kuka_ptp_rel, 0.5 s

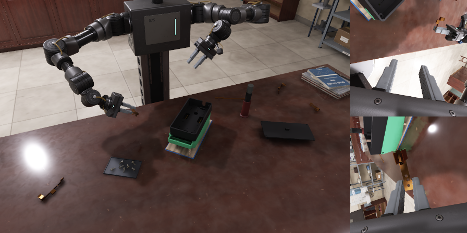R joints 86 63 -103 92 -38 45 -60, 520 -301 119, 1 84 -54, 24 -53 -81, 16. L joints 102 36 -85 116 -52 18 -1, 468 41 282, -2 -68 -73, -7 -73 68, 40. Torso joints 656. Base. Camera 1543 -465 922, -72 27 -64, 36 93 0

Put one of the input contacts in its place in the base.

R: PTP_REL {A1 -10.04, A2 -1.20, A3 6.67, A4 2.13, A5 14.67, A6 2.93, A7 0.14}
R: GRIP(0.0)
L: PTP_REL {A1 -8.80, A2 1.37, A3 3.89, A4 -2.64, A5 4.45, A6 -1.43, A7 27.41}
